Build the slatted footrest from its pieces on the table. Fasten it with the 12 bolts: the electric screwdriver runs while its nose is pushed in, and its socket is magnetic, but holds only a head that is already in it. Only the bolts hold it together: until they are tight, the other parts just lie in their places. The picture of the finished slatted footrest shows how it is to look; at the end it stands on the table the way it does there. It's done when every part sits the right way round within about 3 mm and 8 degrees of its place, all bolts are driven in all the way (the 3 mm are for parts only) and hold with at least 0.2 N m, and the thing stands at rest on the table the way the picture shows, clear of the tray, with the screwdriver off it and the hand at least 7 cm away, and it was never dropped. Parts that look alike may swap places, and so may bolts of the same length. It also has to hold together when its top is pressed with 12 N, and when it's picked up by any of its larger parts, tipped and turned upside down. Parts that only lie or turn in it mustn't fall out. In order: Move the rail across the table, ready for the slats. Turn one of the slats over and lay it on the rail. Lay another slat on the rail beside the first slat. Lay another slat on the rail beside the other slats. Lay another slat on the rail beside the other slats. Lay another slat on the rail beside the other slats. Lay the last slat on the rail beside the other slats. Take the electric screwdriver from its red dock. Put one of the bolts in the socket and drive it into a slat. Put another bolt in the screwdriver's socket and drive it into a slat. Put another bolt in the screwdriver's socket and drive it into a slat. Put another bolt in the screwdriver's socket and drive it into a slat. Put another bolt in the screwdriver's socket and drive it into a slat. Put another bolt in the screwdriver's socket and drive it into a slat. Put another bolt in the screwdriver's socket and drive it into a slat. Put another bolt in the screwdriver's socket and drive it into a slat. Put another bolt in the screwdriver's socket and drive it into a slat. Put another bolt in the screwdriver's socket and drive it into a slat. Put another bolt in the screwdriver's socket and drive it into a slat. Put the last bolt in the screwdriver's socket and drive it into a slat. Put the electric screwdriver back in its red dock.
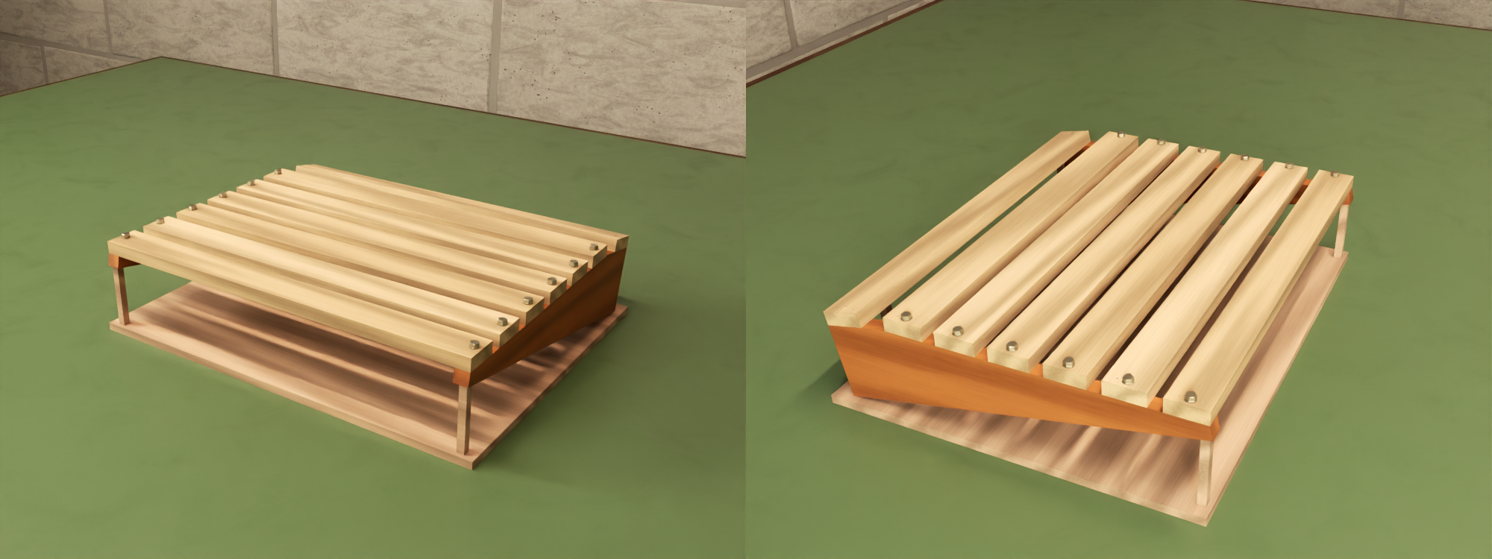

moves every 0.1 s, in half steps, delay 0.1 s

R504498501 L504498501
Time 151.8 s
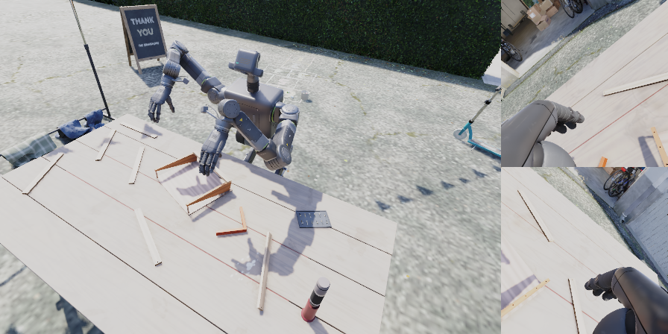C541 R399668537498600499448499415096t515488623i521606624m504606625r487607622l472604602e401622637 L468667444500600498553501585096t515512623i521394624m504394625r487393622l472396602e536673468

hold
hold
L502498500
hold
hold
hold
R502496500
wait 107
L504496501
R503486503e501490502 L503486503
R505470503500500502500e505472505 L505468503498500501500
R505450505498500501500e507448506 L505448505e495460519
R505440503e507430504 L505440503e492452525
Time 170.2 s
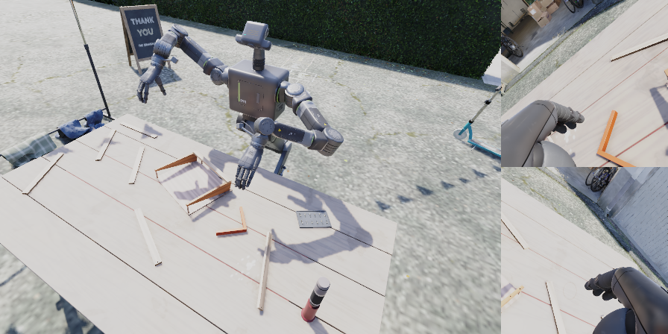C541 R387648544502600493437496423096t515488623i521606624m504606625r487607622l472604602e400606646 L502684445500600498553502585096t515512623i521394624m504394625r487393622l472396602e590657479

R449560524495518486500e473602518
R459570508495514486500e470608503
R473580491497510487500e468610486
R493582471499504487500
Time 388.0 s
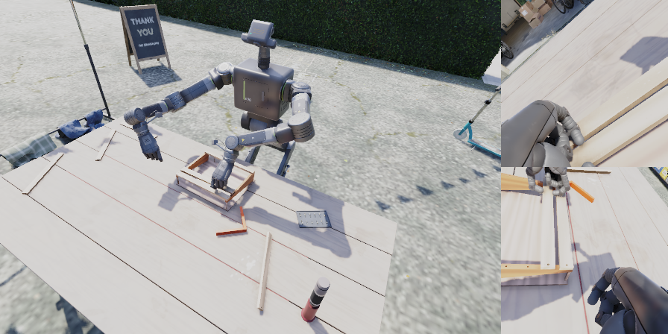C541 R396708503514596523545515412028t516517607i517576608m506543574r490540566l479539559e404671582 L473721466500600498555502584011t518472607i517435608m506456570r490459563l479461557e559640478

L516502492e506494500
L514502493t500499500i500501500
L512500495t500500501i500499500
L510500494t500501500
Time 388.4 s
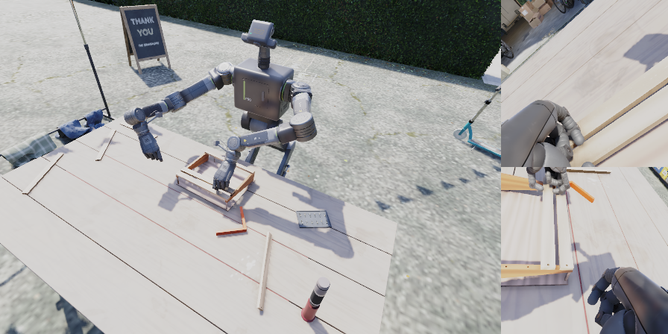C541 R396708503514596523545515412028t516517607i517576608m506543574r490540566l479539559e404671582 L475721465500600498555502584011t518472607i517435608m506456571r490459563l479461557e560639478

L511498490t500502500i500498500
L509496490t500503500i500497500
L508496492
L508496494
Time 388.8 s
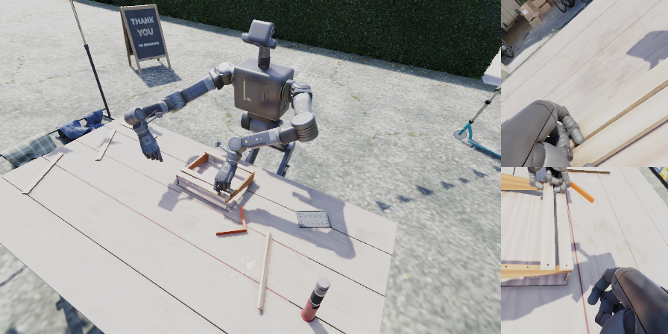C541 R396708503514596523545515412028t516517607i517576608m506543574r490540566l479539559e404671582 L476721463500600498554501584015t518475607i517432608m506456571r490459563l479461557e562639477

L510498494t499500500m500500501r500500501l500500501
L510498494m500500502r500500502l500500502
L510498494t499499499m500500502r500501503
L510498494m500500502
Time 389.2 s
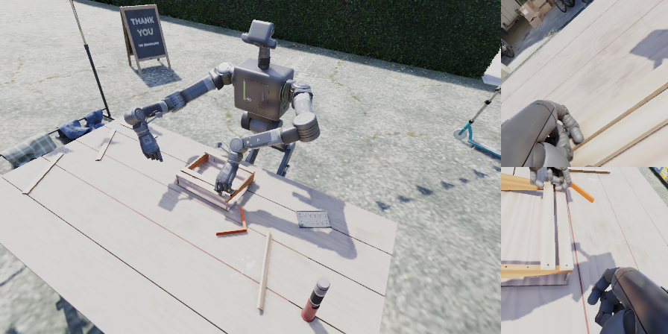C541 R396708503514596523545515412028t516517607i517576608m506543574r490540566l479539559e404671582 L478721462500600498554501584017t517475607i517431608m506456572r490459564l479461558e564639477

L508496494i500501500
L508498494m500500501l500500501
L508498494
L506500500
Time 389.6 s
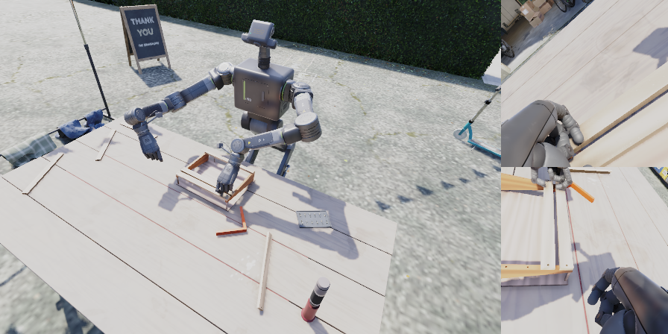C541 R396708503514596523545515412028t516517607i517576608m506543574r490540566l479539559e404671582 L479721461500600498554502584016t517475606i517432608m506456574r490460566l479461559e565639477

L502498507
L499498512
L497498514
L495498513
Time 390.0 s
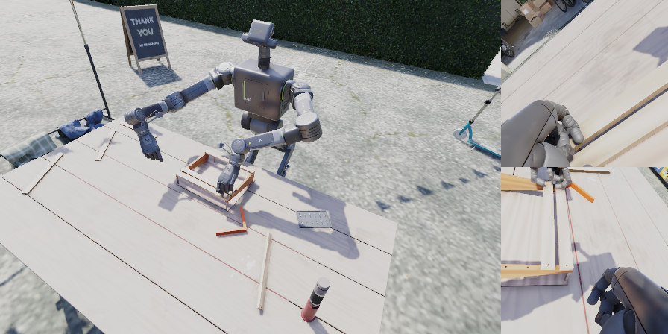C541 R396708503514596523545515412028t516517607i517576608m506543574r490540566l479539559e404671582 L479721462500600498554502584015t517475606i517432608m506456574r490460566l479461560e565639477

L495498511
L494496509
L494498509
L494498509
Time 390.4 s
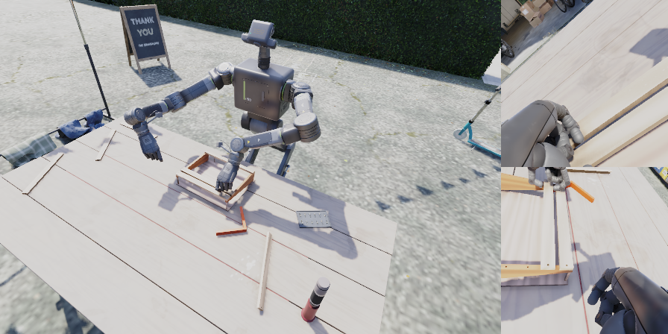C541 R396708503514596523545515412028t516517607i517576608m506543574r490540566l479539559e404671582 L478721463500600498554502584015t517475606i517432608m506456574r490460566l479461560e564639477

L494498509
L494496507
L494498507
hold
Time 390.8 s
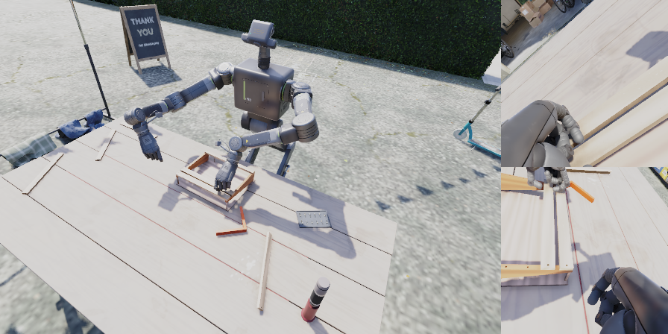C541 R396708503514596523545515412028t516517607i517576608m506543574r490540566l479539559e404671582 L476720465500600498554502584015t517475606i517432608m506456574r490460566l479461560e562640477

hold
L501498502
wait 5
Lt499504500i499496499
hold
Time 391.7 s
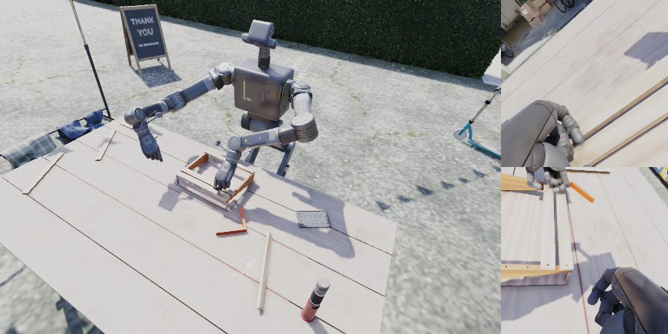C541 R396708503514596523545515412028t516517607i517576608m506543574r490540566l479539559e404671582 L476721465500600498554501584016t517475606i517431608m506456574r490460566l479461560e561640477

Lt500504500
hold
hold
L502494500
L502488500
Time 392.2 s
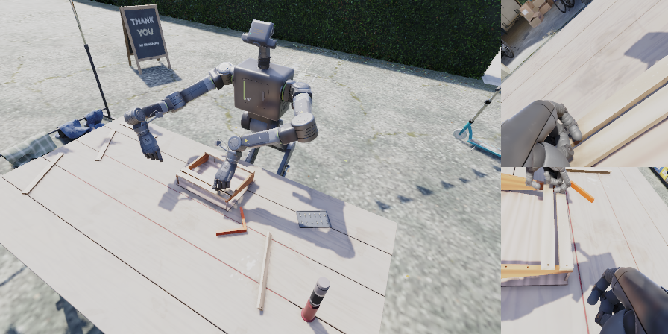C541 R396708503514596523545515412028t516517607i517576608m506543574r490540566l479539559e404671582 L476721465500600498554501584022t517479606i517428607m506456574r490460566l479461560e561640477

L504480499e500482502
L509472498500502500500
L520464493504506499500
L537464485509510498500
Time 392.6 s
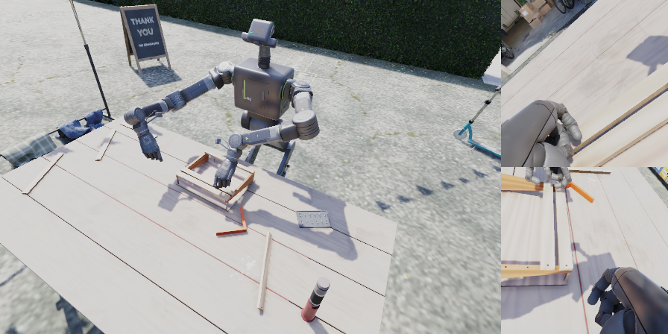C541 R396708503514596523545515412028t516517607i517576608m506543574r490540566l479539559e404671582 L477716465501600499556501583022t517479606i517428607m506456574r490460566l479461560e564636478

L558468473513518499500
L575474465517522498500
L588480460519526497500
L591482457521528497500e585484515
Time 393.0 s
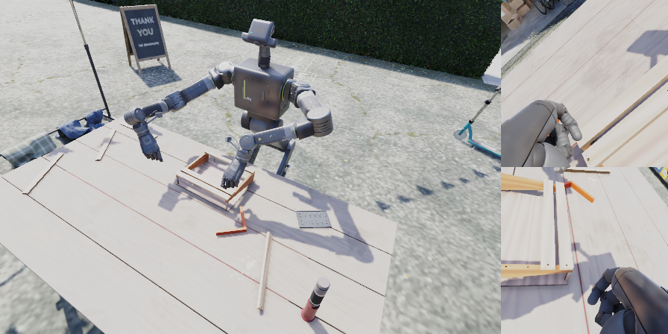C541 R396708503514596523545515412028t516517607i517576608m506543574r490540566l479539559e404671582 L490711459503600509567491574022t517479606i517428607m506456574r490460566l479461560e580632479

L594488455521530497500
L590488454519528497500
L582488459519526497500
L566488467515522498500
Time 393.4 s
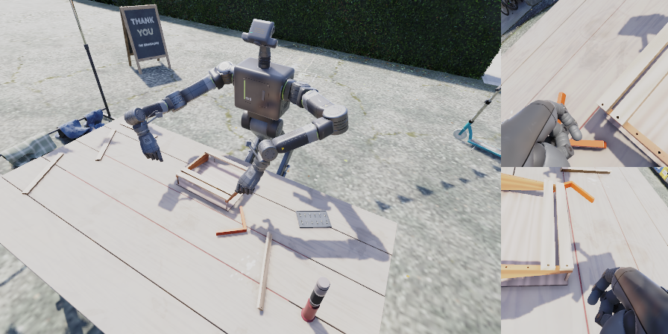C541 R396708503514596523545515412028t516517607i517576608m506543574r490540566l479539559e404671582 L508709450508597522579480558022t517479606i517428607m506456574r490460566l479461560e594632482

L547492479511516497500
L530494489507510498500
L514496495
hold
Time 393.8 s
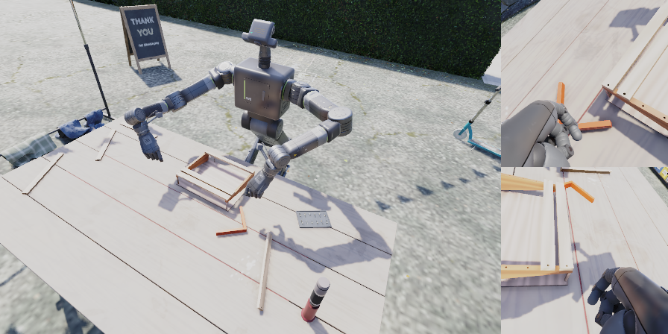C541 R396708503514596523545515412028t516517607i517576608m506543574r490540566l479539559e404671582 L515708447511596527583476551022t517479606i517428607m506456574r490460566l479461560e597634483

hold
hold
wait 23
B501500500
B507500500
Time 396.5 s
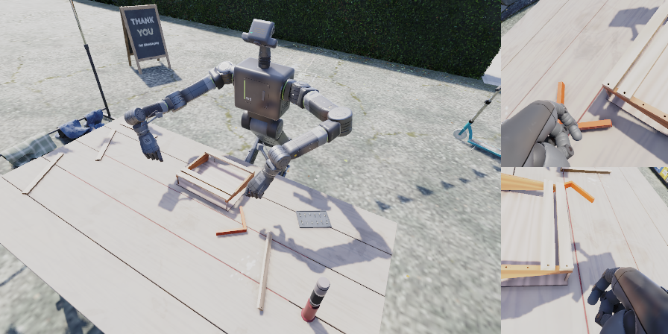C541 R396708503514596523545515412028t516517607i517576608m506543574r490540566l479539559e404671581 L515708447511596527583476551022t517479606i517428607m506456574r490460566l479461560e597634483

B517499501
B528498501
B537497501
B545497501
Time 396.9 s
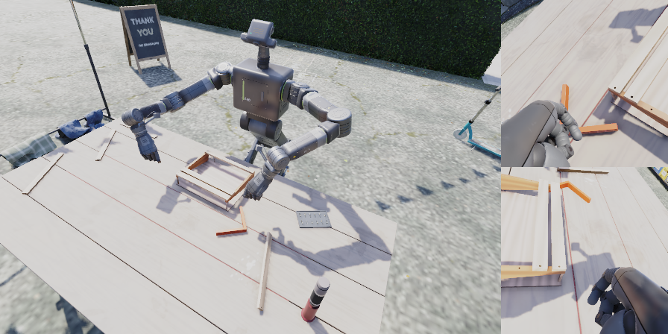C541 R392707497513596523545515412028t516517607i517576608m506543574r490540566l479539559e398671572 L511708441511596527583477551022t517479606i517428607m506456574r490460566l479461560e591634474

B551497502
B556497502
B558496502
B560496501
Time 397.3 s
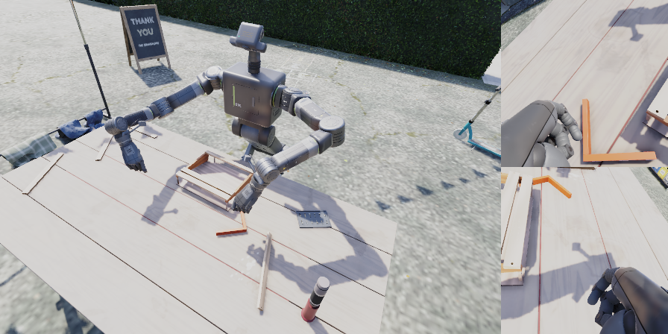C541 R380708477514596524545515412028t516517607i517576608m506543574r490540566l479539559e385671553 L499708422511596527583476551022t517479606i517428607m506456574r490460566l479461560e579634455

B557496501
B553497502
B547497502
B541498501
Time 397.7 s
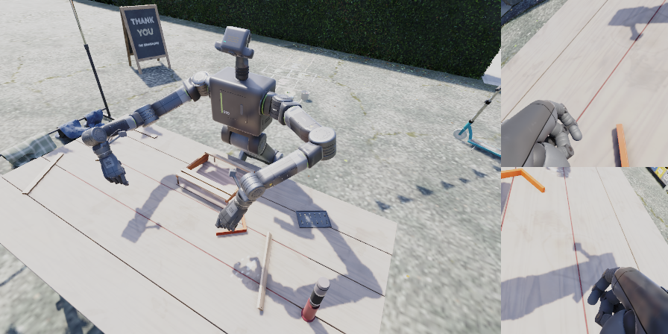C541 R369708459514596524546515412028t516517607i517576608m506543574r490540566l479539559e376671538 L488709404511596527582476551022t517479606i517428607m506456574r490460566l479461560e570634441

B531498501
B521499501
B511499500
hold
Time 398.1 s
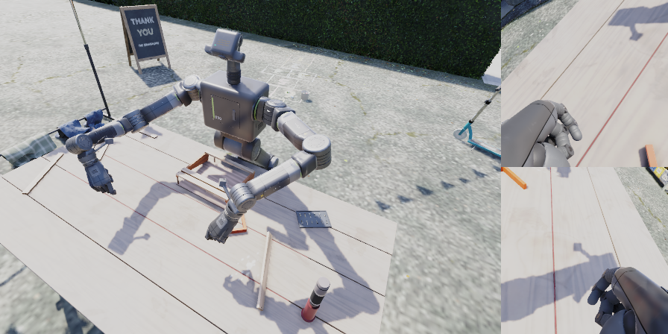C541 R361708446514596524546515413028t516517607i517576608m506543574r490540566l479539559e367671525 L480708392511596527582476552022t517479606i517428607m506456574r490460566l479461560e563634429

hold
hold
hold
L499500498
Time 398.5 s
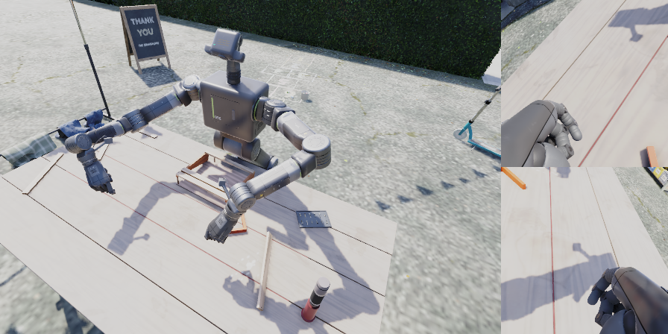C541 R361707447513596523546515412028t516517607i517576608m506543574r490540566l479539559e367671525 L481708393510596527582477552022t517479606i517428607m506456574r490460566l479461560e562634429

hold
hold
hold
hold
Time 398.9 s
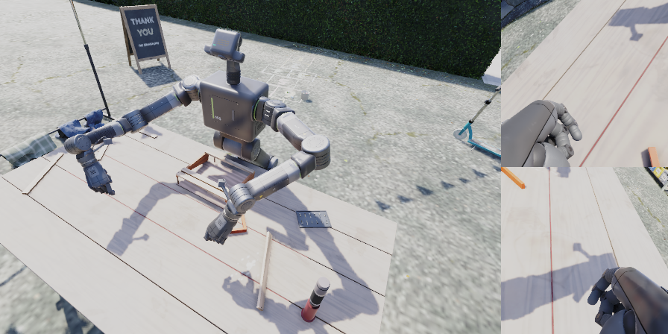C541 R361708446513596524546515412028t516517607i517576608m506543574r490540566l479539559e367671525 L480708392511596527582476552022t517479606i517428607m506456574r490460566l479461560e562634429

hold
hold
Lt500500501i500499502m500500501
Lt501504508i499493510m500500510r500501504
Lt502515516i501481517m499492530r500499523l501503512
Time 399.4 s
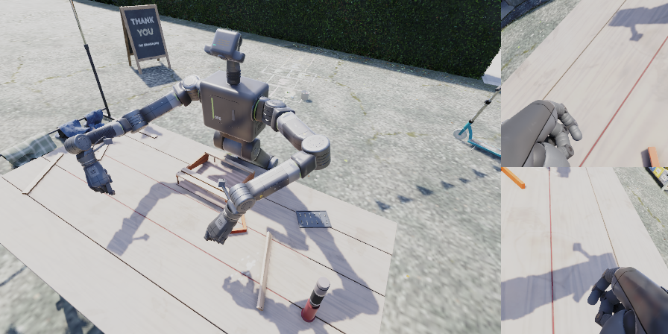C541 R361708446513596524546515412028t516517607i517576608m506543574r490540566l479539559e367671525 L480708392511596527582476552022t517479607i516427608m506457575r490460566l479461560e562634429

Lt500526516i502472514m498464546r498476549l499492537
Lt500528509i504476507m498441540r497448551l494461548
Lt499519502i502487501m499447521r497436532l491439532
Lt498508499i503496499r500459509l493448509
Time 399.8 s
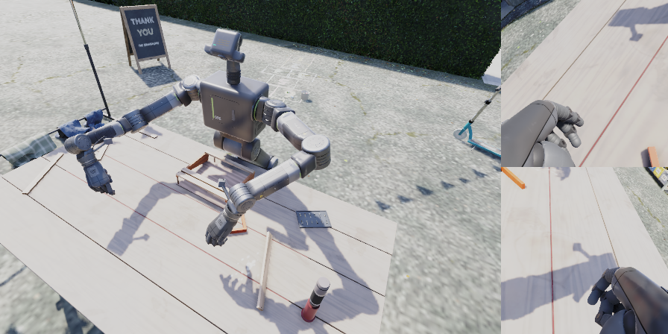C541 R361708446513596524546515412028t516517607i517576608m506543574r490540566l479539559e367671525 L480708392511596527582476552087t518507624i519396625m504414625r487428621l475441606e562634429

Lt498503499m500488499r501478498l498469493
Ll501488494
Lr500494499l501493496
Lt499494501i500506501m500502500r500501500l501502501
